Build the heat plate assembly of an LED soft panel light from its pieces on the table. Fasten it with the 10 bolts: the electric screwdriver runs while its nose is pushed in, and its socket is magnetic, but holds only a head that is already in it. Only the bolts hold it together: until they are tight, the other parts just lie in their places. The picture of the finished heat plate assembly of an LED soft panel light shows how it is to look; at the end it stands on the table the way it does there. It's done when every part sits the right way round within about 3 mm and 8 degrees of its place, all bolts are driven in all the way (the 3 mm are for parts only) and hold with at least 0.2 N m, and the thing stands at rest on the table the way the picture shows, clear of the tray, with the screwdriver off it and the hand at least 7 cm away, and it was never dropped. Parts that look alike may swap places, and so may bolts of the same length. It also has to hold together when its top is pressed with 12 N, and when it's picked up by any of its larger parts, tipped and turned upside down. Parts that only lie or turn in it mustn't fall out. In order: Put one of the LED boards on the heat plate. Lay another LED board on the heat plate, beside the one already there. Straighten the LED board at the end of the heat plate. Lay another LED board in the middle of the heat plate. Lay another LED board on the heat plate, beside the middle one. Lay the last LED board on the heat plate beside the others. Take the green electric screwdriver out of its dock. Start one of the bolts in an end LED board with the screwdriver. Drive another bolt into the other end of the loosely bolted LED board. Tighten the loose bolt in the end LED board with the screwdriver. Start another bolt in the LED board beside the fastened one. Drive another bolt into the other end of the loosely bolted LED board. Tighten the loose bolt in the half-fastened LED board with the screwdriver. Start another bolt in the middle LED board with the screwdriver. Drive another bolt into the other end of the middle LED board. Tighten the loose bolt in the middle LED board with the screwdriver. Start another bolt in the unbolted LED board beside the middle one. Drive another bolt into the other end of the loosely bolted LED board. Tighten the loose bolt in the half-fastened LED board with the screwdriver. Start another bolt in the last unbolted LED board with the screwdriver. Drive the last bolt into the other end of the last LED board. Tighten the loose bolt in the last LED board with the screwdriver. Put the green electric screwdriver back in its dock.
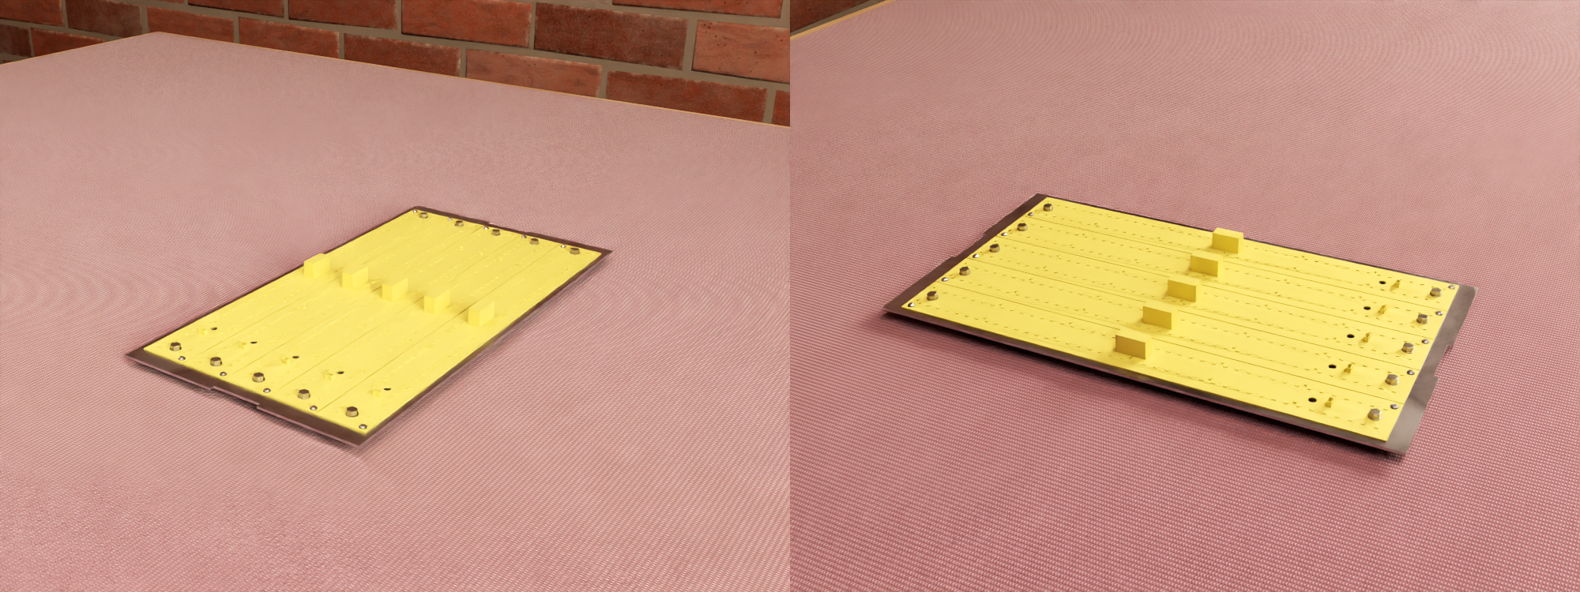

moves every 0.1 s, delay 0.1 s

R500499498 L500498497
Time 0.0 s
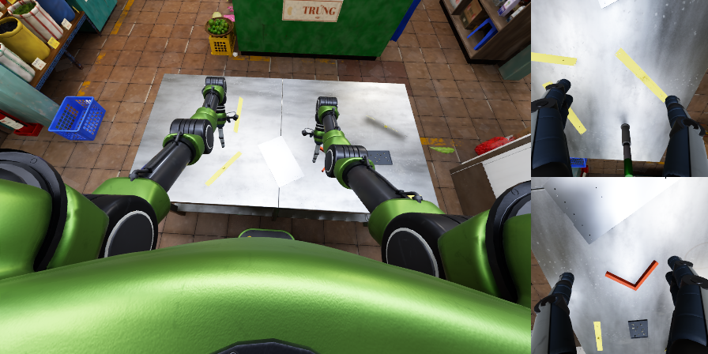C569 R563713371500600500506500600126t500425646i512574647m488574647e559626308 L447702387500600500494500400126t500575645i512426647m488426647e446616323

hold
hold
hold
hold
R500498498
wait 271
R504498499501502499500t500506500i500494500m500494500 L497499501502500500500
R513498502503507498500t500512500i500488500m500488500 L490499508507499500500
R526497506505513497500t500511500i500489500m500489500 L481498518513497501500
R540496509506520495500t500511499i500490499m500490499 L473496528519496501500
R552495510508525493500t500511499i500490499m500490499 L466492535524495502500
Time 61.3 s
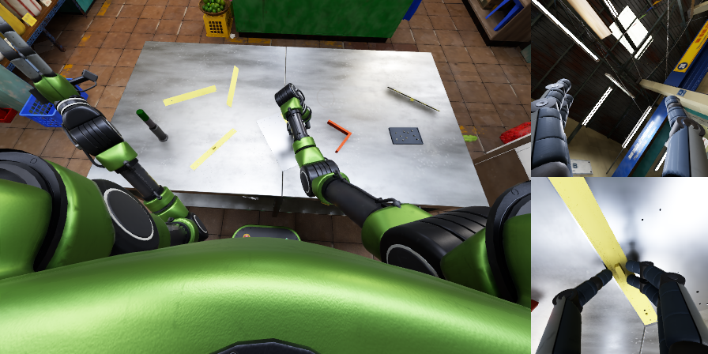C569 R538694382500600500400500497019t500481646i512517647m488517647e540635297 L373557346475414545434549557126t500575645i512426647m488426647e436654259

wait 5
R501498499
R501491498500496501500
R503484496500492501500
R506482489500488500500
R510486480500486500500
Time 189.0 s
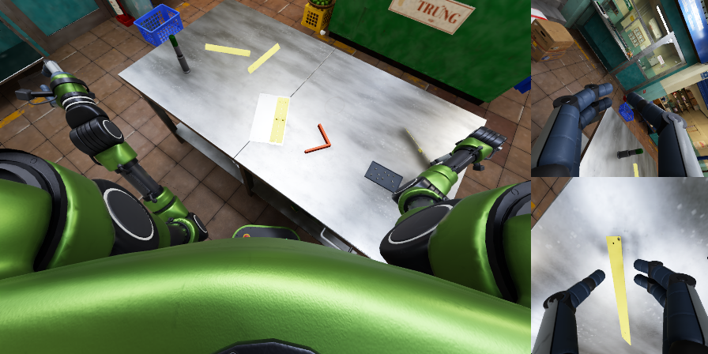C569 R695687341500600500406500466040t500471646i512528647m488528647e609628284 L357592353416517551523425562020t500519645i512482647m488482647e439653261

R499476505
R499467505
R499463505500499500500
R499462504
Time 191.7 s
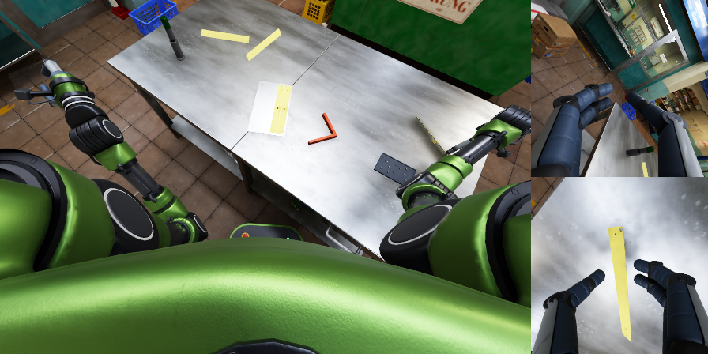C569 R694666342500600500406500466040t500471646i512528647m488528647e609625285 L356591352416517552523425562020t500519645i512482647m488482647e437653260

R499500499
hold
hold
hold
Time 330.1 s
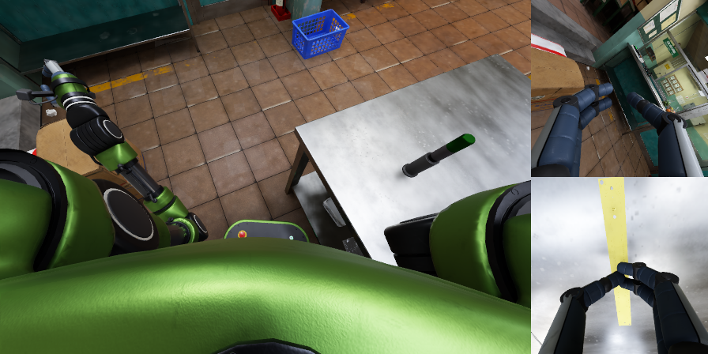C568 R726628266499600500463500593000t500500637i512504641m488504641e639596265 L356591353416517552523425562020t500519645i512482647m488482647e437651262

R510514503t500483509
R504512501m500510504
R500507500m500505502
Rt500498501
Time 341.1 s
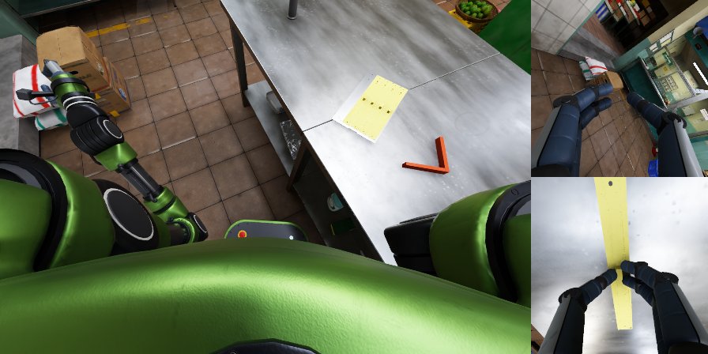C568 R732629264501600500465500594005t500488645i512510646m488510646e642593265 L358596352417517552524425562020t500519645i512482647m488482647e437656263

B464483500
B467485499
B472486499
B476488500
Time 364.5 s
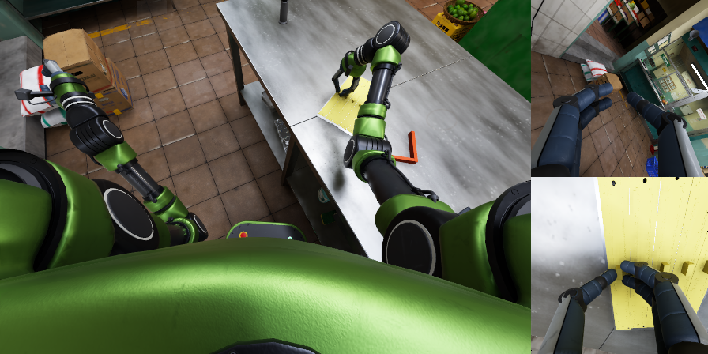C569 R582647406500600500582500443004t500489645i512510646m488510647e579621316 L362592351415517551522425563020t500519645i512482647m488482647e445653261

hold
R500502499
Rt500501500
R499501499
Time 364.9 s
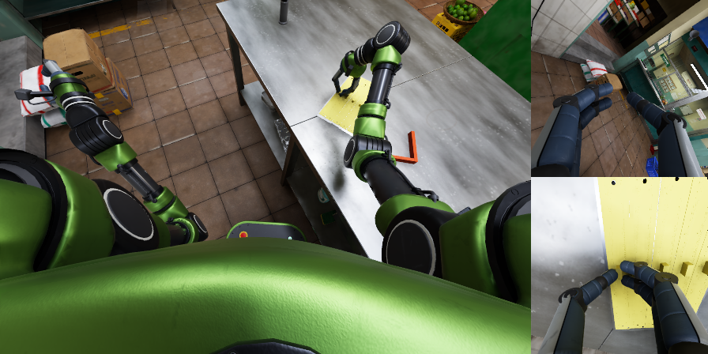C569 R582648406500600500583500444003t500489645i512510646m488509646e579620317 L362592351415517551522425563020t500519645i512482647m488482647e445653261

hold
hold
Rt500501500
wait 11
R500499499
R500496499
hold
R500496500500499500500
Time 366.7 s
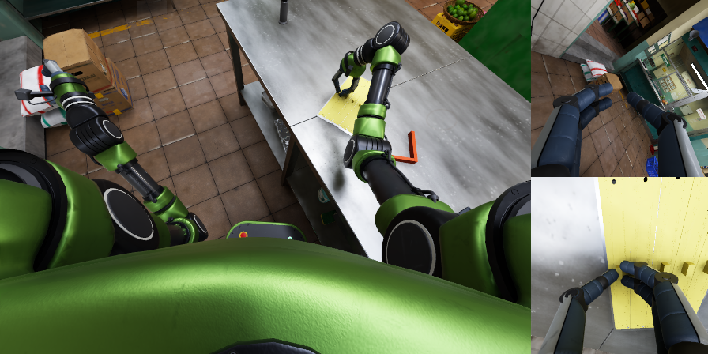C569 R582648406500600500583500444002t500490645i512509646m488509646e579621316 L362592351415517551522425563020t500519645i512482647m488482647e445653261

R500499500
R500501500
R500502499
R500502499
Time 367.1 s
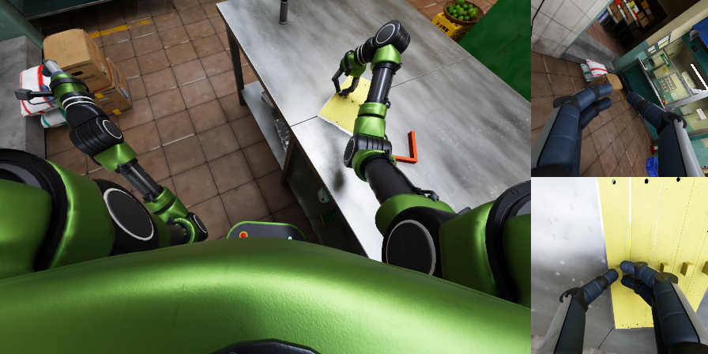C569 R582647406500600500583500444002t500490645i512509646m488509646e579620317 L362592351415517551522425563020t500519645i512482647m488482647e445653261

R500502499
R500502499
hold
hold
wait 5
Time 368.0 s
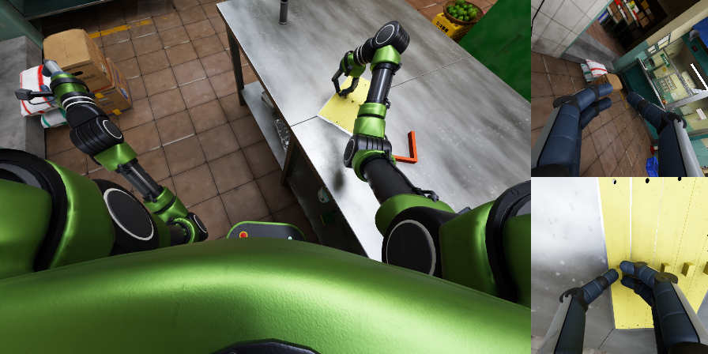C568 R582648406500600500583500444001t500490645i512509646m488508646e579620317 L362592351415517551522425563020t500519645i512482647m488482647e445653261

Rt500501500
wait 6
R501501498
R501500498t500499500i500501500m500501500
Rt500497500i500503500m500503500
R501500499t500496500i500504500m500504500
Rt500495500i500505500m500505500
Rt500494500i500505500m500506500
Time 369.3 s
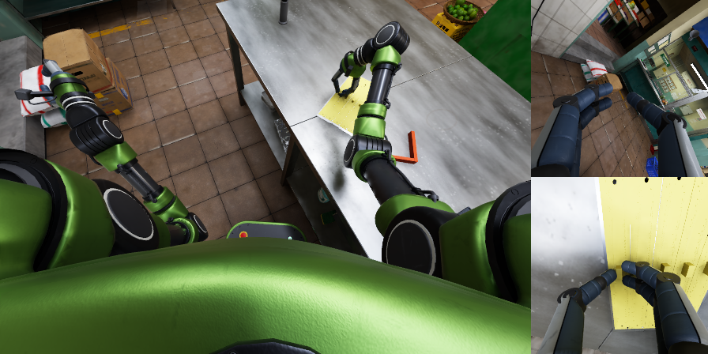C569 R582648406500600500583500444006t500488645i512511646m488511646e579620316 L362592351415517551522425563020t500519645i512482647m488482647e445653261

R500499499i500504501m500505501
Ri500503501
hold
R500496499m500501500
R501487500
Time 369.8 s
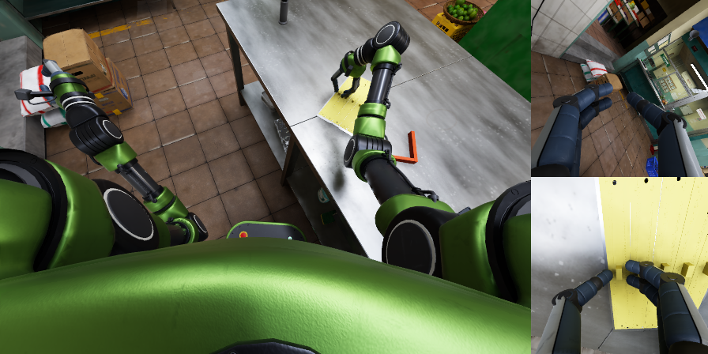C569 R582648406500600500583500444018t500482645i512517647m488517647e579620317 L362592351415517551522425563020t500519645i512482647m488482647e445653261

R504479504500501500500
R510479512500502500500t500500501
R515484519
R519490523500502500500
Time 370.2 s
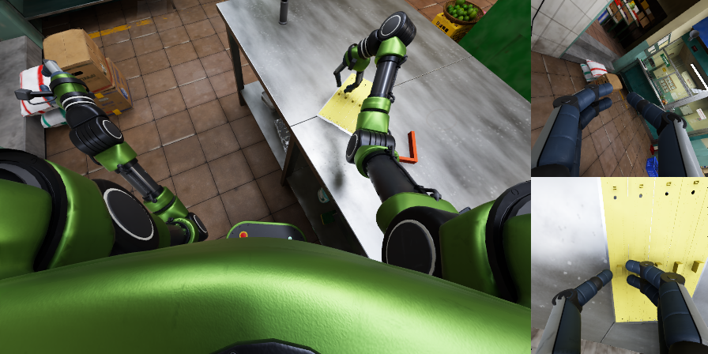C569 R584642409500600500582500443018t500482645i512517647m488517646e580617319 L362592351415517551522425563020t500519645i512482647m488482647e445653261

R521492524
R521494524501502500500
R520495523
R516496520501502500500
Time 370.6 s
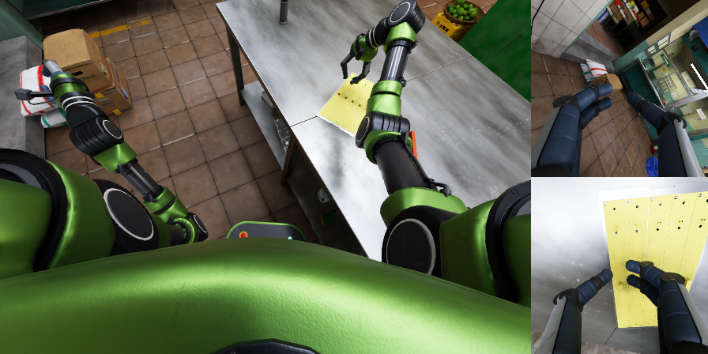C569 R591640417500600500581500442018t500482646i512517647m488517646e583607325 L362592351416517551522425563020t500519645i512482647m488482647e445653261

R512496515
R507497509
hold
hold
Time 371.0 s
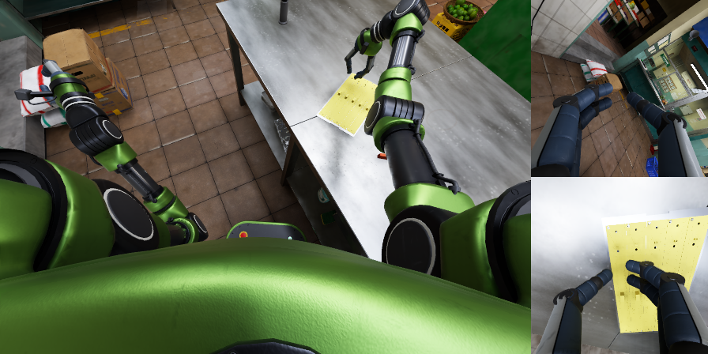C569 R594639423500600500580500441018t500482646i512517647m488517646e586597330 L362592351415517551522425563020t500519645i512482647m488482647e445653261

hold
hold
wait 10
R498499496t500502499i500499500
R493500490t500507498i500495499m500496499
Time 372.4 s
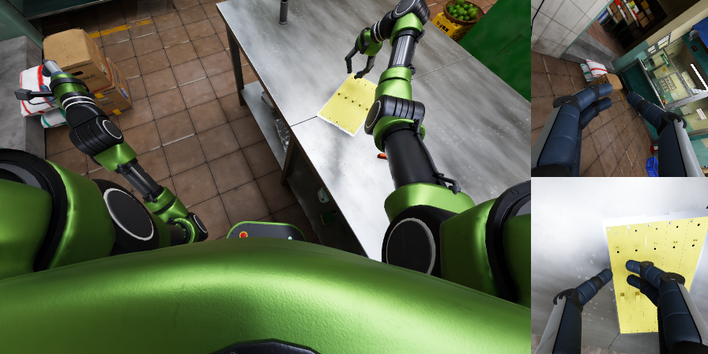C569 R595639423500600500580500441018t500482646i512517647m488517646e586597330 L362592351415517551522425563020t500519645i512482647m488482647e444653261

R487501482t500513495i500490497m500491497
R483502476t500517492i500486494m500486495
R481503473t500496502i500502501m500501501
R480504473
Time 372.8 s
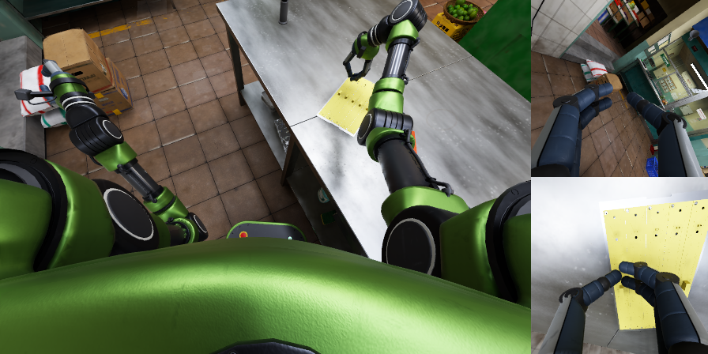C569 R591640417500600501580500441000t500496640i512506643m488507643e584605326 L362592351415517551522425563020t500519645i512482647m488482647e444653261

R479506474
R480509476
R483513479
R489516486t500499500i500501500
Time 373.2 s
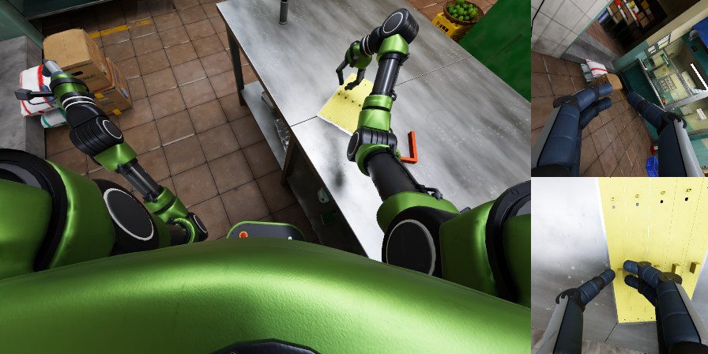C569 R584642409500600501580500441012t500485645i512514647m488514646e580616320 L362592351415517551522425563020t500519645i512482647m488482647e445653261

R494515493
R498510497
hold
R500501499
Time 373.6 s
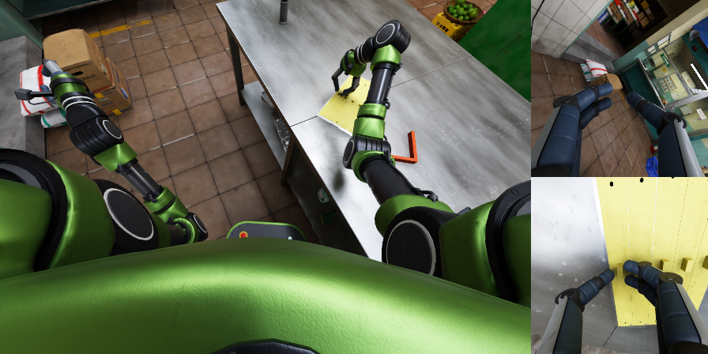C569 R582647406500600500580500441013t500484645i512515647m488514646e578621316 L362592351415517551522425563020t500519645i512482647m488482647e445653261

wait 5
R500501499
hold
R501502499
R501502499
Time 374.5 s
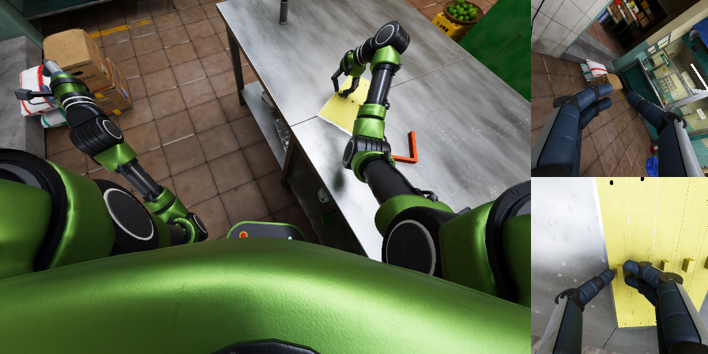C569 R582647406500600500580500441013t500484645i512515647m488514646e578621316 L362592351415517551522425563020t500519645i512482647m488482647e445653261

R501503499
R500503499
R500503499
R500499499
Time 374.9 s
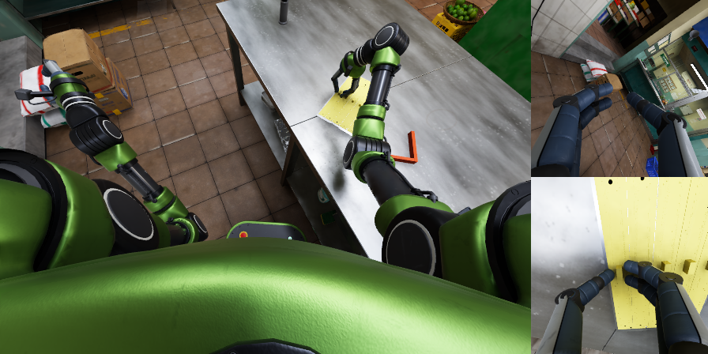C569 R582648406500600500580500441013t500484645i512514646m488514646e578621316 L362592351415517551522425563020t500519645i512482647m488482647e445653261

hold
Rm500501501
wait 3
Rm500501500
hold
R500499500
Rt500504500i500496500m500496500
R500498500t500505500i500495500
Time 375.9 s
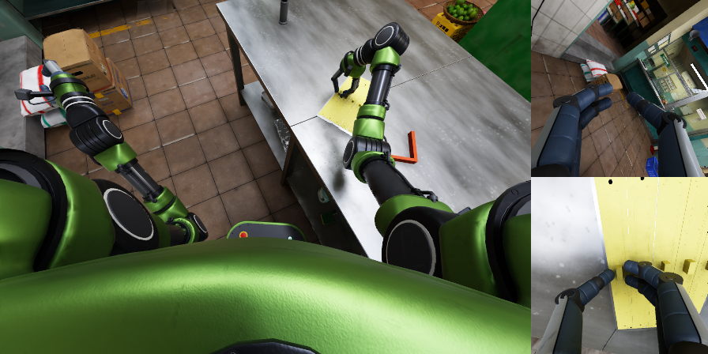C569 R582648406500600500580500441013t500484645i512515646m488514646e578621316 L362592351415517551522425563020t500519645i512482647m488482647e445653261

Rt500505500i500495500m500495500
Rt500505500i500495500m500495500
Rt500501500i500500499m500495500
Rt500502499i500498499m500498499
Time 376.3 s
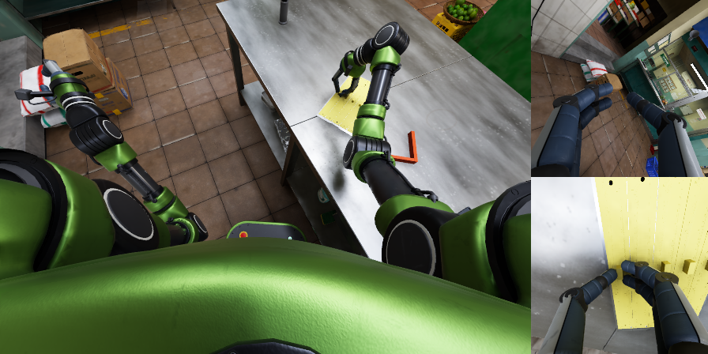C569 R582648406500600500580500441005t500488646i512511647m488511647e578621316 L362592351415517551522425563020t500519645i512482647m488482647e445653261

hold
hold
hold
hold
hold
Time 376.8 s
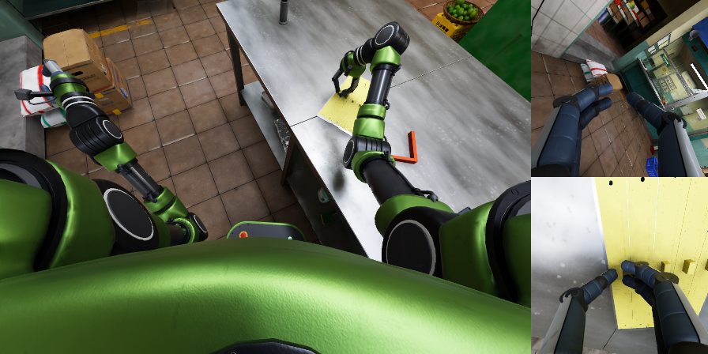C569 R582648406500600500580500441005t500489646i512511647m488510647e578621316 L362592351415517551522425563020t500519645i512482647m488482647e445653261

hold
hold
R500498499
R501497499
hold
hold
R500498499
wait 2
